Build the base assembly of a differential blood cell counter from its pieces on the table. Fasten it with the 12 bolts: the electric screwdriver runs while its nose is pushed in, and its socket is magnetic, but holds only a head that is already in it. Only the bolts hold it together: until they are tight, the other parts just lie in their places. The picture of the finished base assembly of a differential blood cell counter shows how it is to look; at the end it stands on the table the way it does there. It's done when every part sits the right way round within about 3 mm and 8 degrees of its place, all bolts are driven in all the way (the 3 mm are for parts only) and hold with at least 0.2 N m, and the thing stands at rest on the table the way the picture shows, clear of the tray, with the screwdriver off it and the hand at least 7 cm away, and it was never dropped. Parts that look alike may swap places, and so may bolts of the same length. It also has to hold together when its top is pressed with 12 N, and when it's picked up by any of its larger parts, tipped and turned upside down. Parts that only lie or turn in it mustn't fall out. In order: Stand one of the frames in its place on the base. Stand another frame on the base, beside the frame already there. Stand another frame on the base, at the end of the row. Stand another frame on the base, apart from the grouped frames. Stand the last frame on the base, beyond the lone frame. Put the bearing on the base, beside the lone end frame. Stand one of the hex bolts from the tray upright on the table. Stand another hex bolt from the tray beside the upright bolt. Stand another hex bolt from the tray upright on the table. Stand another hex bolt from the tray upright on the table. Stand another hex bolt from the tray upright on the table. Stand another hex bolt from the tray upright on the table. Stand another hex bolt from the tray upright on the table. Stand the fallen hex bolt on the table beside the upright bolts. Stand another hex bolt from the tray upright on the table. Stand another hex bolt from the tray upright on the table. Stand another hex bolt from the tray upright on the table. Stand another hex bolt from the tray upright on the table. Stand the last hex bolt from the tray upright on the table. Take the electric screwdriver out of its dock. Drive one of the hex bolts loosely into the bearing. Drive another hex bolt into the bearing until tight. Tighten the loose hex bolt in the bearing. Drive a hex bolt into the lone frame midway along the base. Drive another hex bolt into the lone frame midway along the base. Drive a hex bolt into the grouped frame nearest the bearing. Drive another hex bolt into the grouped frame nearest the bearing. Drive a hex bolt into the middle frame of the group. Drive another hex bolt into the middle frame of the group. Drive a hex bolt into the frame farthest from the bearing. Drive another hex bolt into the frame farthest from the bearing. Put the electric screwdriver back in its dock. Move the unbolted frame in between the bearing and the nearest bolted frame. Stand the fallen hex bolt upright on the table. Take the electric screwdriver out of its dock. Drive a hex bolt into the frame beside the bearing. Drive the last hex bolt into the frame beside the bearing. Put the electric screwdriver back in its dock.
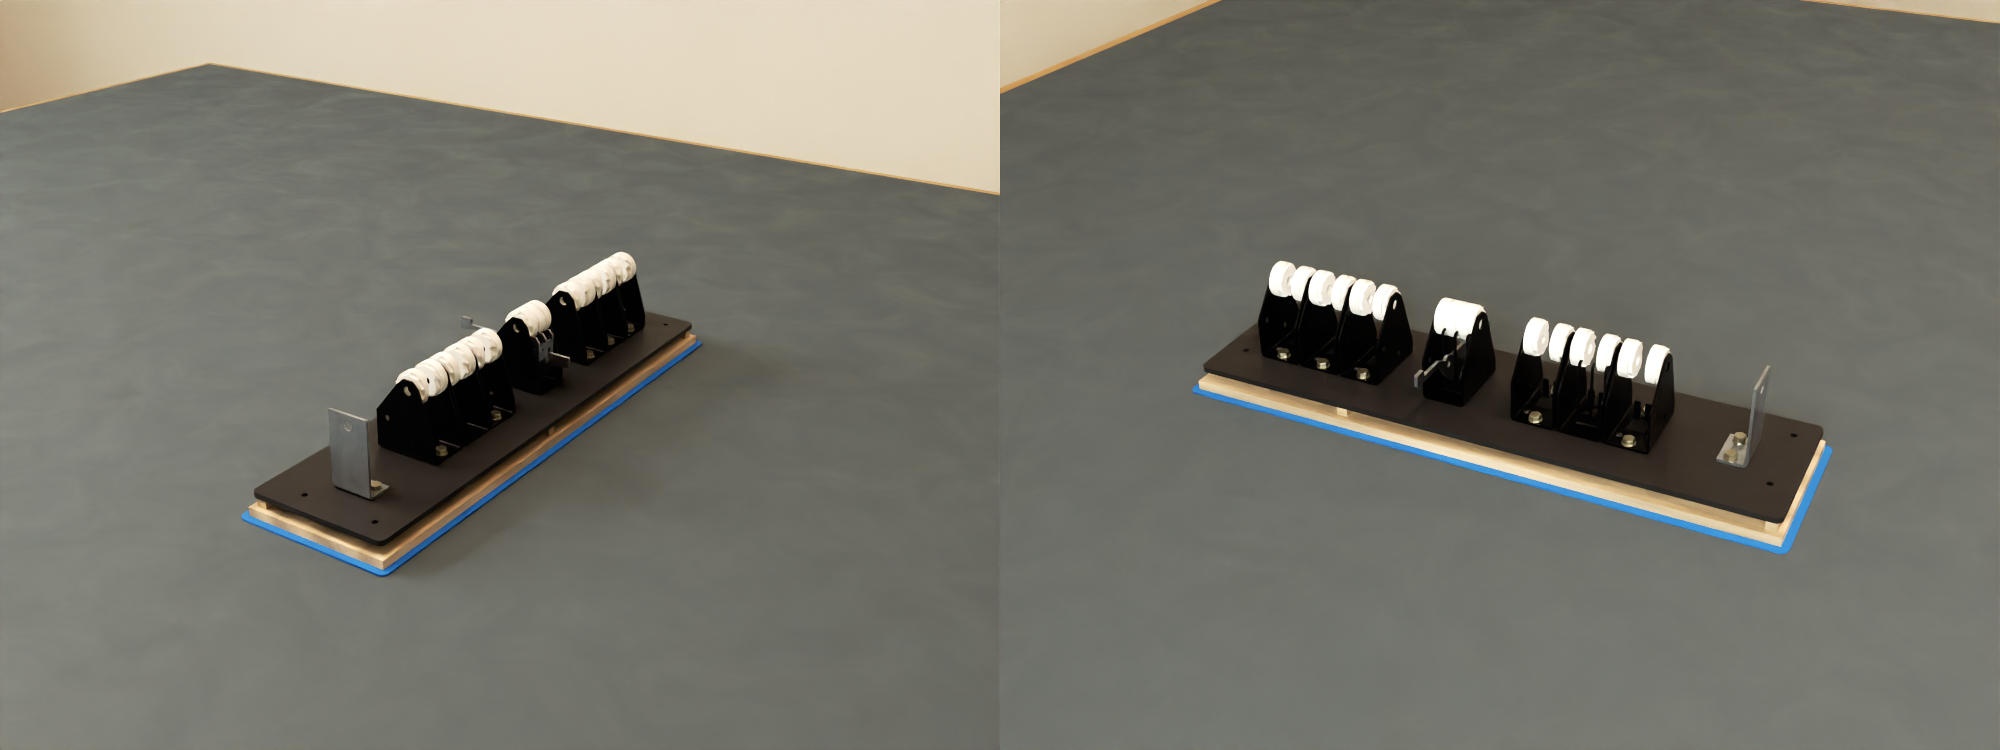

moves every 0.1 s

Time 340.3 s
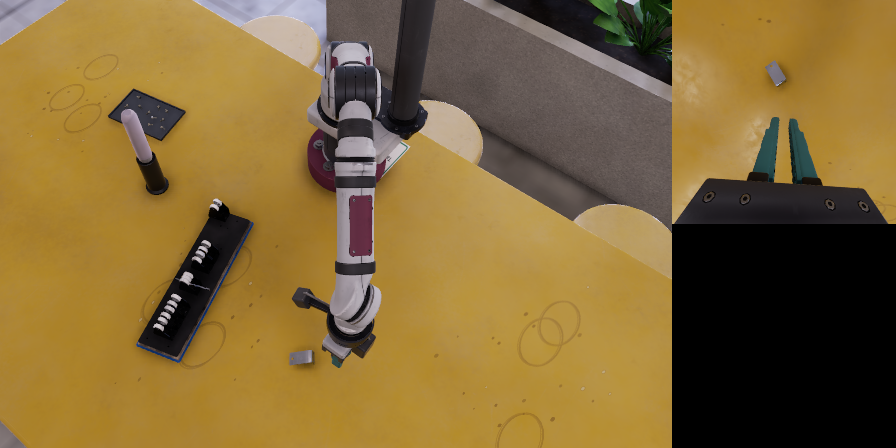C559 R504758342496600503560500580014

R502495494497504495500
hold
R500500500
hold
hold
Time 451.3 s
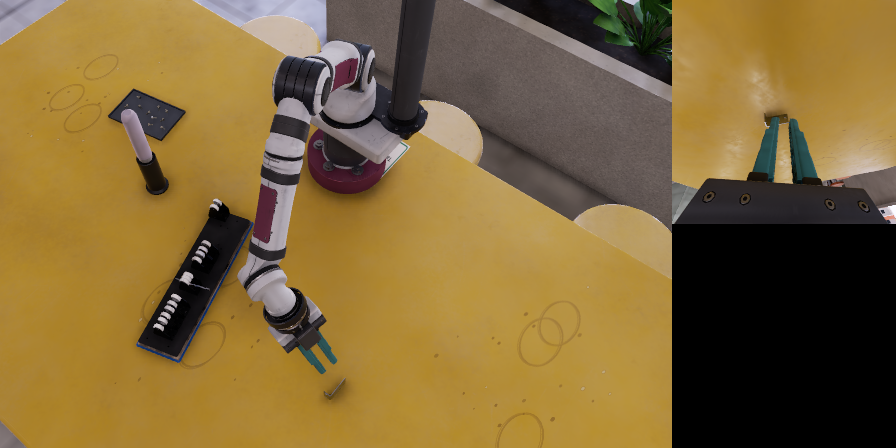C559 R497765342536591480579483559014

R501493515515517507500
R500492513513518508500
R500493511511519510500
R499494509509520510500
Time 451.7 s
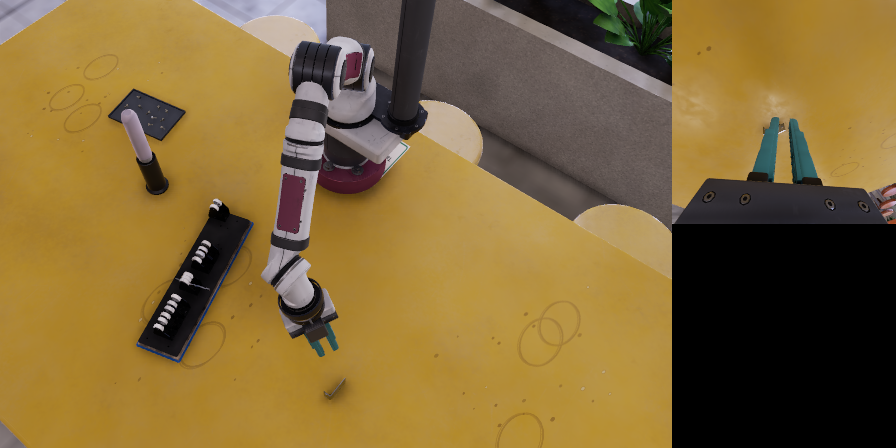C559 R497762348521597490593484534014

R498495507507520510500
R497496504505520511500
R498497501502520511500
R499499499499521510500
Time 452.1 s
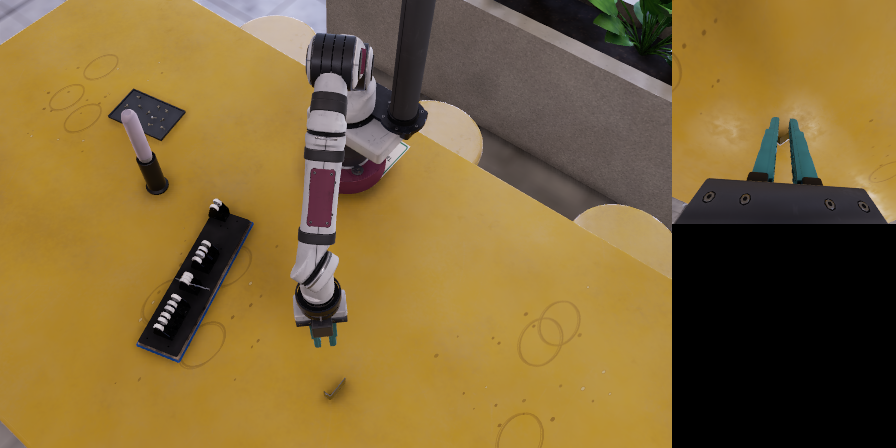C559 R496760350503600493600497506014

R500500497497521510500
R501501495495520509500
R502502492494519508500
R504504491492518506500
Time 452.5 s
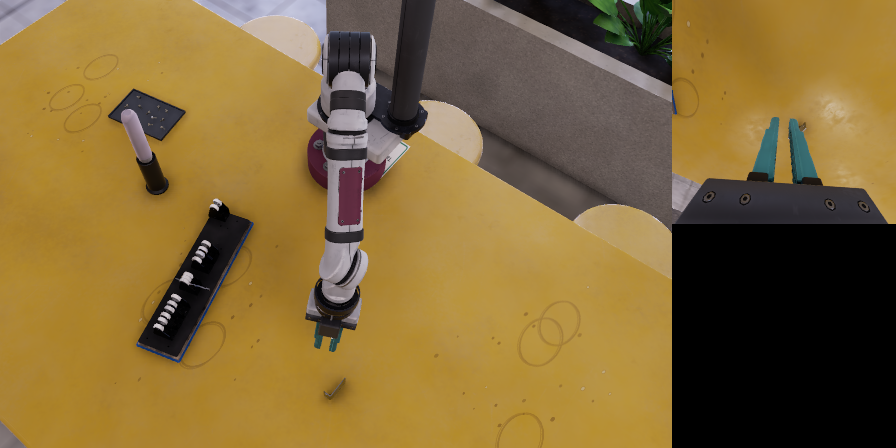C559 R496761348487598488597510477014

R506504490491517505500
R507505490490516504500
R508506490489515502500
R510507490489514501500
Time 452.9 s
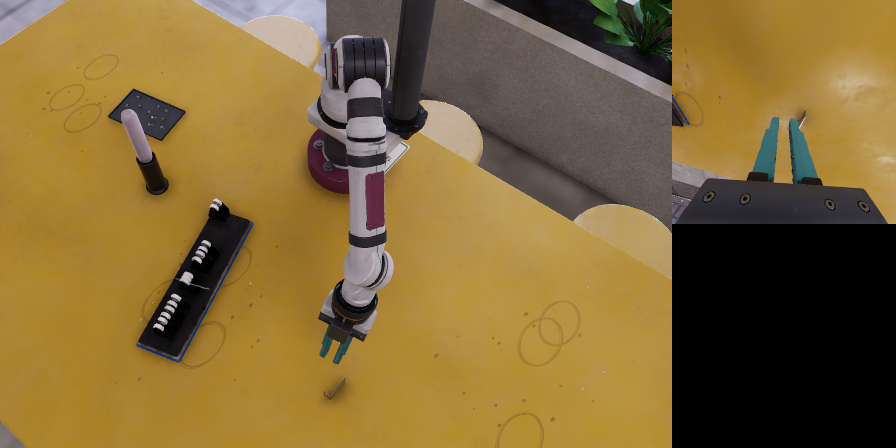C559 R499763344477595479588511454014

R511508489489513500500
R511508488489512499500
R509508489491509498500
R506507493494505498500
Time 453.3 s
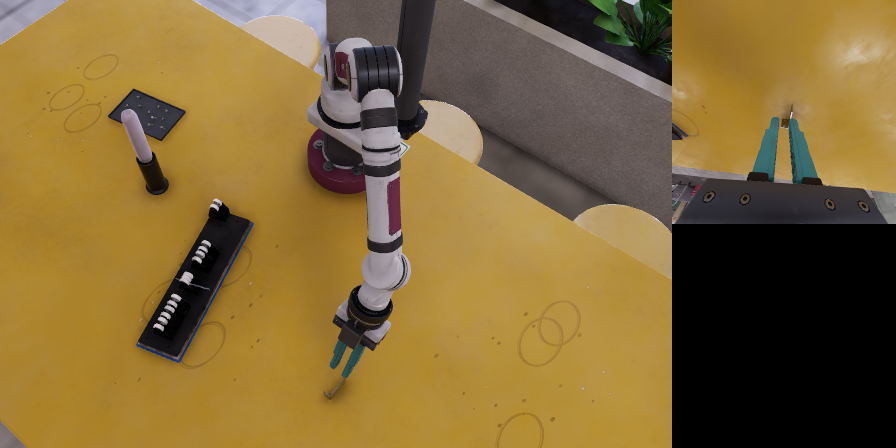C559 R503766339473591470579503439014

R502506496497503499500
hold
R500501499
hold
hold
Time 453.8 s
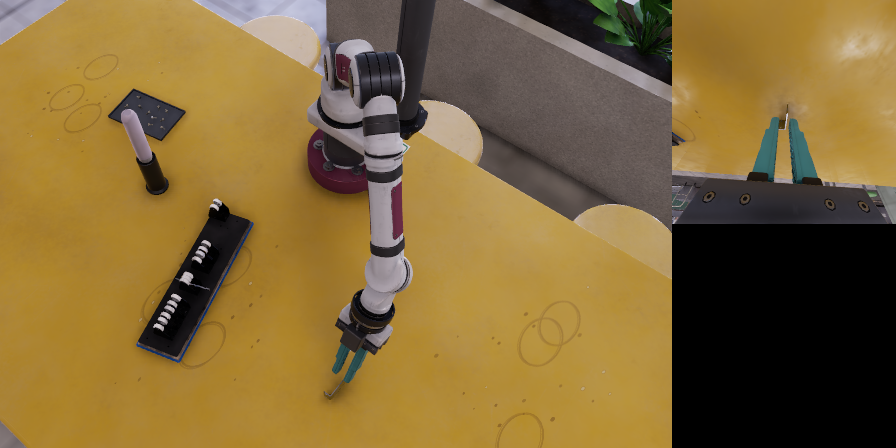C559 R503768338473591468578501437014

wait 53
R501505498
R503512496
R502514495
R500512495
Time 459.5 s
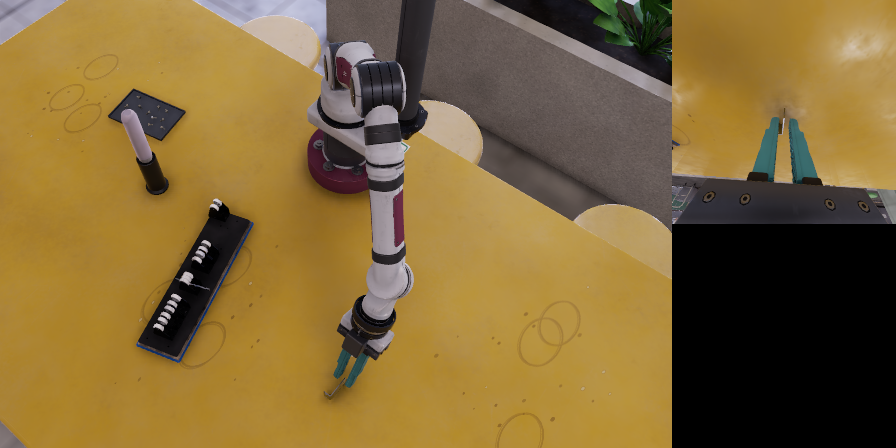C559 R504771337473591468578501437014

R497510496
R497509498
R498506500
R499503500
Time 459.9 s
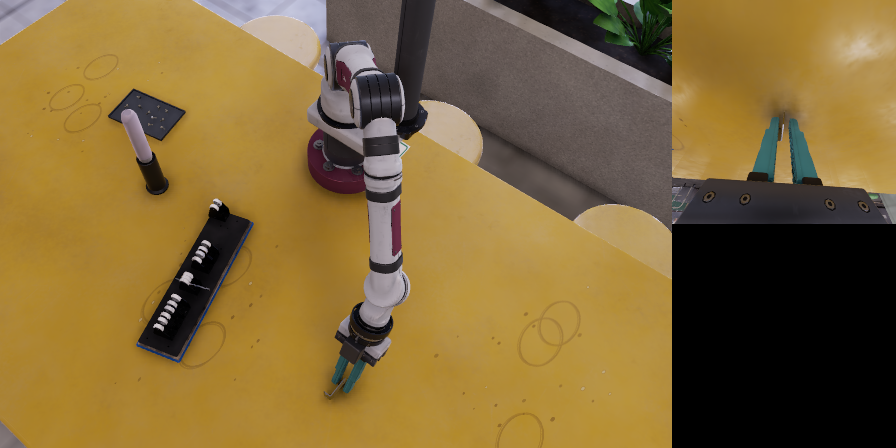C559 R503775336473591468578501437014

hold
R500500500500500500486
hold
hold
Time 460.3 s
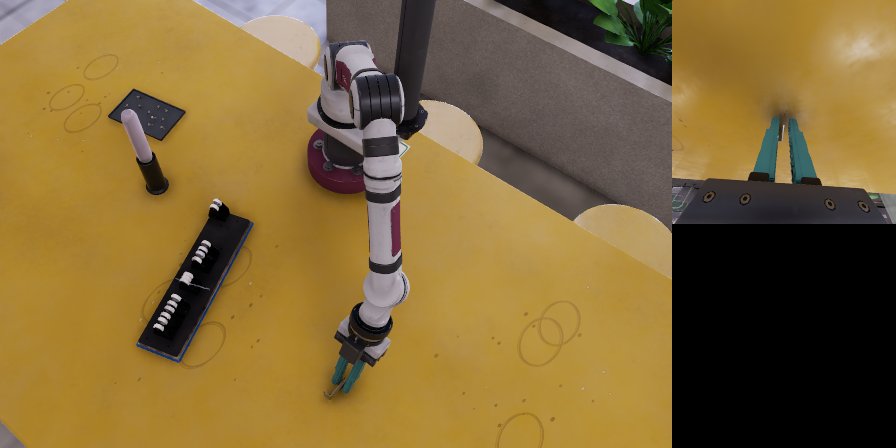C559 R503775336473591468578501437006

hold
hold
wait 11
R499495501500499500500
R498487502501499501500
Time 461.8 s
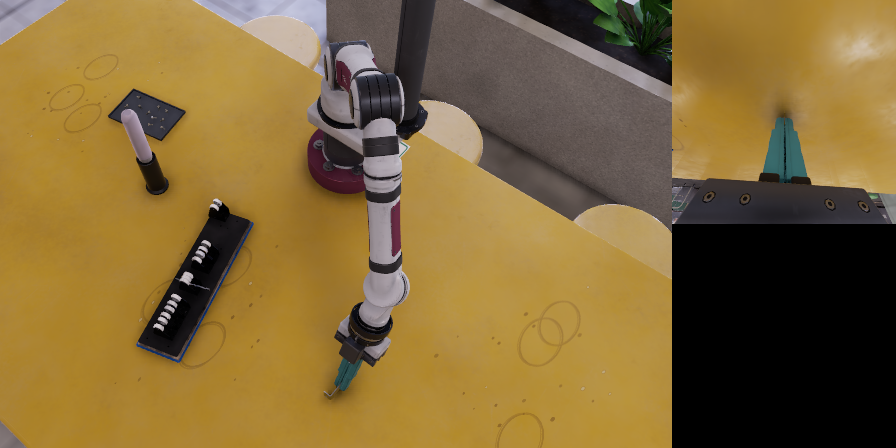C559 R503775336473591468578501438000

R492483509504496504500
R484483519509492507500
R477485529513489511500
R473487536517486513500
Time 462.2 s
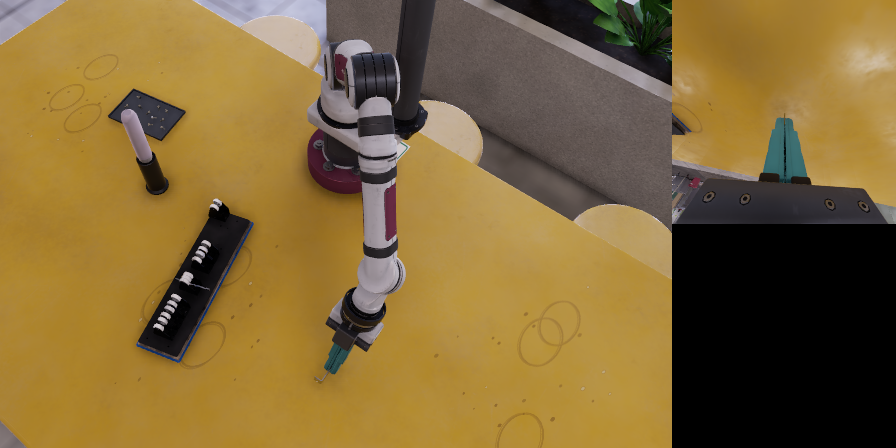C559 R497768343468591474583514446000

R470489539519484514500
R469489540521484514500
R469489541521484514500
R471488540522484513500
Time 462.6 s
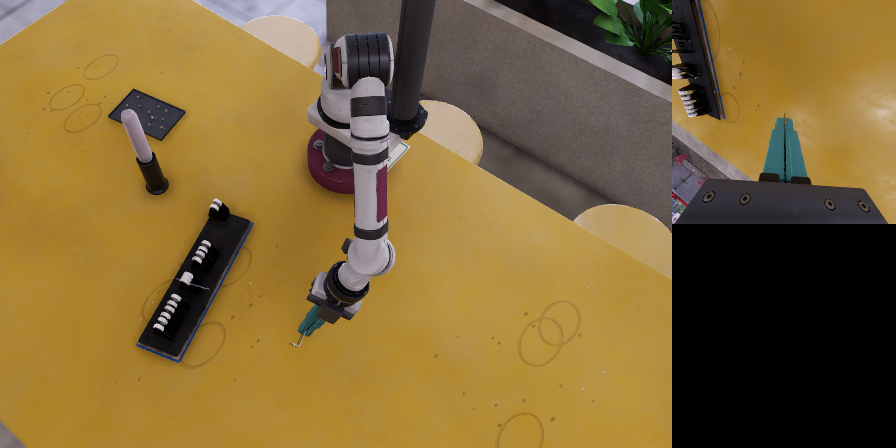C559 R485763359456589490588541474000

R471488540522484512500
R471488540523485511500
R472488540523485510500
R473489539524485509500
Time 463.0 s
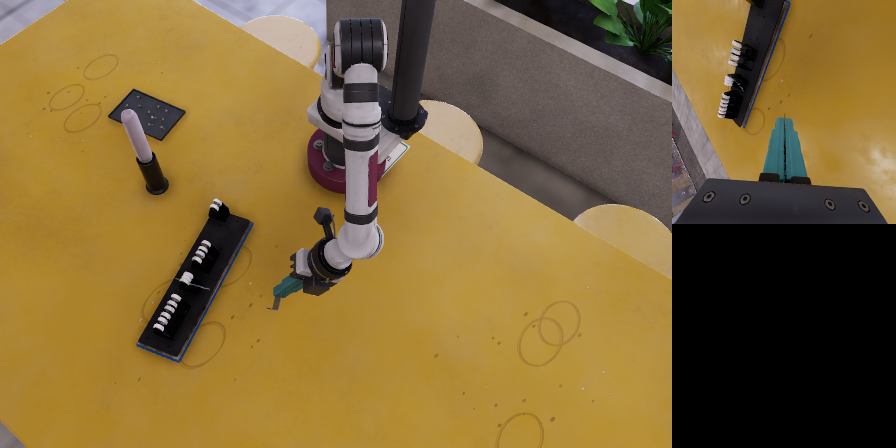C559 R474758375444582505583556508000

R475491538524485509500
R477493537525485508500
R478494536525485508500
R478494535525485507500
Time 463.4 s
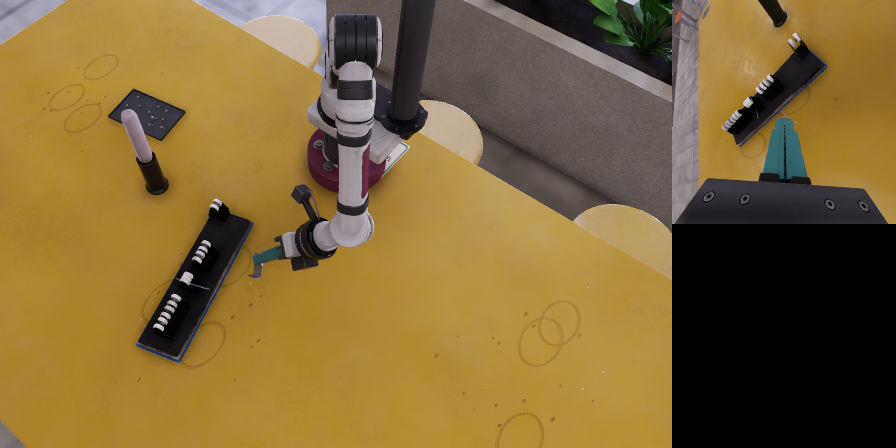C559 R464755390433572518571555544000

R478494534525486506500
R478496532526487505500
R480496530526487505500
R482496529526487504500
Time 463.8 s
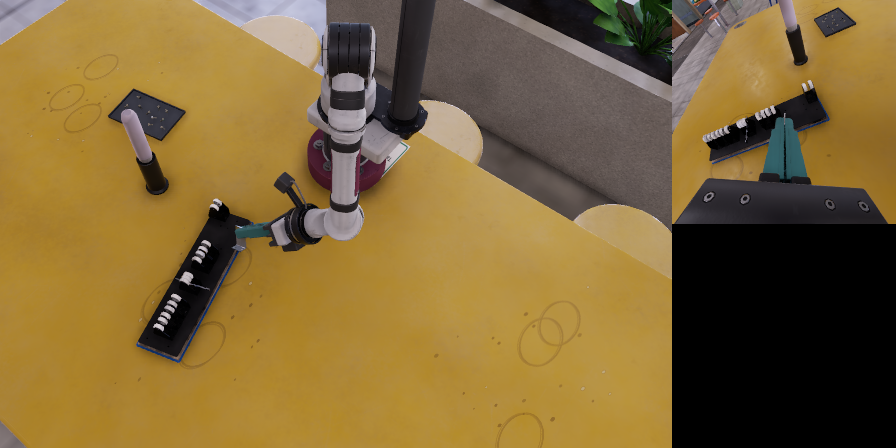C559 R455753403424559527556538574000

R482497528526487504500
R482500527527488503500
R484504523524490503500
R489510518519492502500
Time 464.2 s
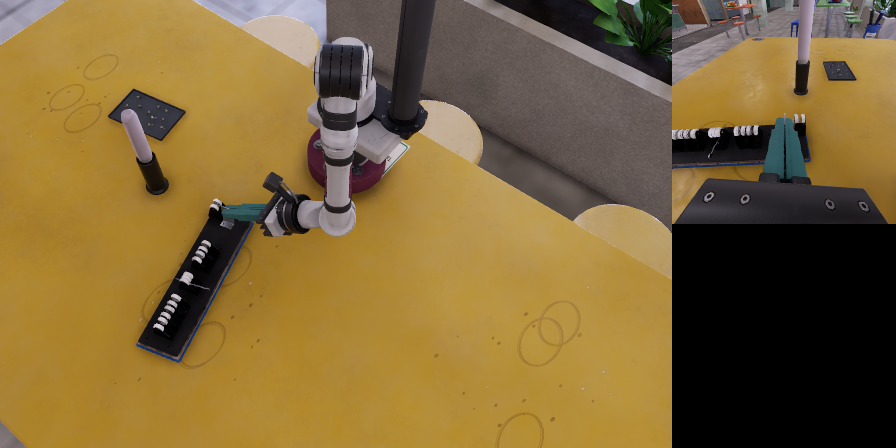C559 R448753414417545533541510590000

R494517511512495501500
R497522505506498500500
R499520501
R500515501
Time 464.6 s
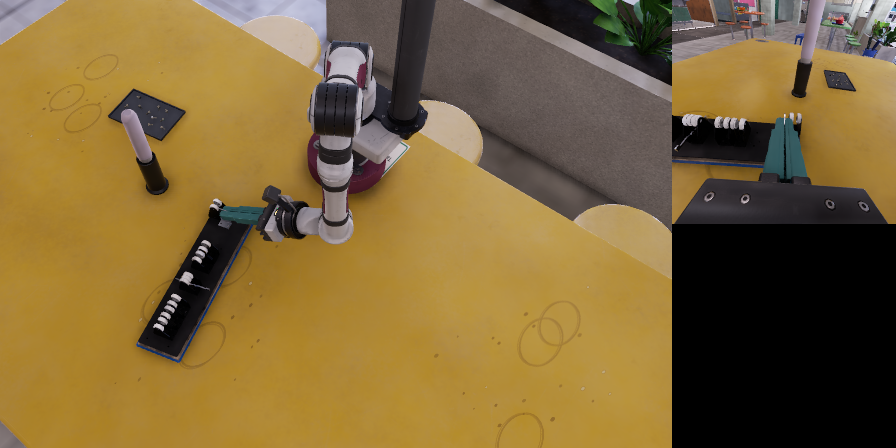C559 R446761416415540534537500593000

R501508501
hold
hold
hold
hold
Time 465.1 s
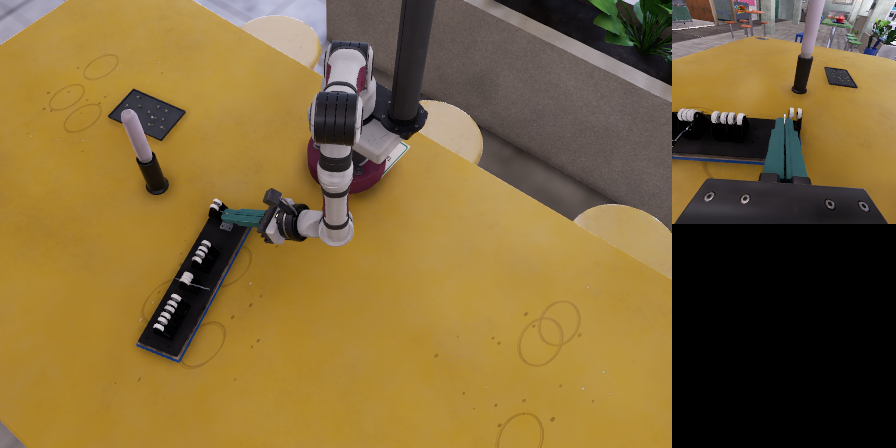C559 R447763417415541534537500593000

hold
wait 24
R499502501
R499503503
R499503504
